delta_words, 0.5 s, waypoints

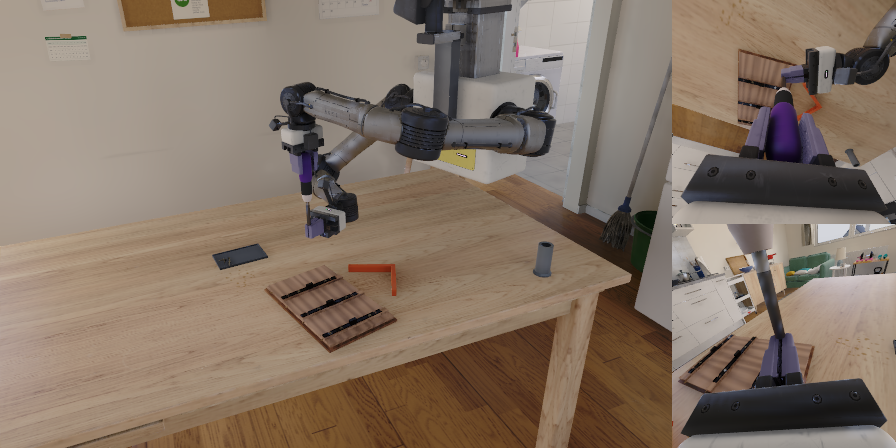R -96 628 1280, -57 0 -82, -82 0 57, 2. L -101 443 1277, -1 100 0, 79 0 61, 34. Base. Camera 763, -2 43 90, 100 4 0

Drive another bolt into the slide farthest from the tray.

R up 2 tipaway 0 close 2 L up 4 tipaway 0 close 33
